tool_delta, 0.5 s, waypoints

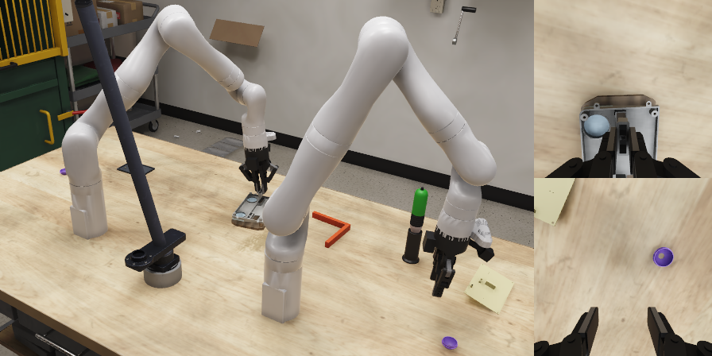R 411 784 1057, -8 100 5, -18 4 -98, 52. L 0 840 1620, 13 99 1, 94 -12 -33, 12. Camera 917, 1 45 89, 100 -2 0

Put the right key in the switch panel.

R550569551498511544500 L500500500500500500495
